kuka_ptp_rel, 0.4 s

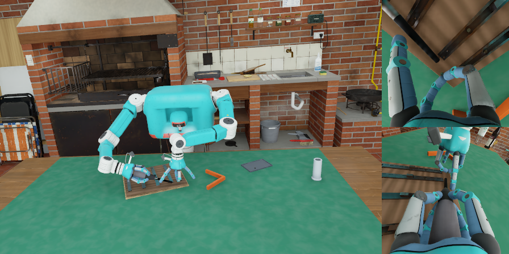R joints 53 33 -37 59 120 -76 35, 542 -105 830, -14 91 -38, 88 -6 -47, 22, tips 0 -17 123, 16 0 123, 0 19 122, -18 0 123. L joints 75 23 -65 74 -107 85 -95, 519 44 792, 3 -9 -100, -92 -38 0, 0, tips 0 5 111, 86 0 116, 0 -6 111, -87 0 116. Torso joints 365. Base. Camera 1813 335 1543, -93 -14 -33, -13 99 -7

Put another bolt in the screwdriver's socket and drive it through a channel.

R: GRIP(7.6)
L: PTP_REL {A1 -0.66, A2 -1.33, A3 -0.86, A4 -1.92, A5 -0.79, A6 -1.44, A7 -0.59}
L: GRIP(0.3)
